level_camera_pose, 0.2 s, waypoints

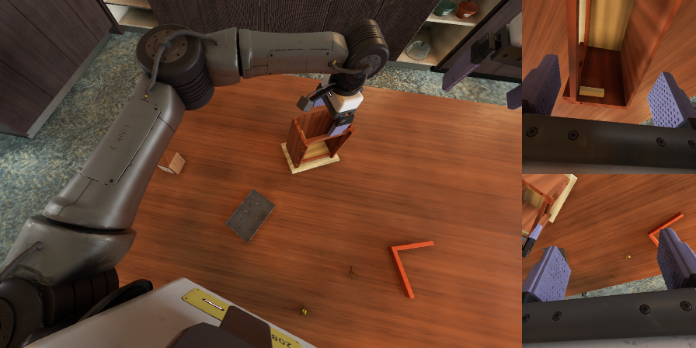R 381 225 247, 0 100 0, 92 0 -40, 94. L 183 392 324, 0 100 0, -29 0 96, 94. Base. Head 23 69. Camera 593, 0 93 36, 100 0 0
R595556312500600500592500460094 L546598331500600500471500596094 B500500500 E500500

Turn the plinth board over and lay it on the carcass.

L548593329511599496465508593094 E504500
